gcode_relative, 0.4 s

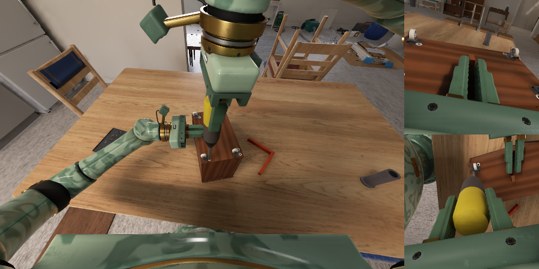R 336 -19 375, -1 9 -100, 99 13 0, 37. L 440 -16 194, 4 -100 -2, -100 -4 0, 10. Base. Head 0 54. Camera 156 0 563, 59 0 -81, 0 -100 0

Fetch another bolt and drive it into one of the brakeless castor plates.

T1 G91 G1 X0.0 Y-0.3 Z-4.1 A0.0 B0.0 C0.0 S0.0
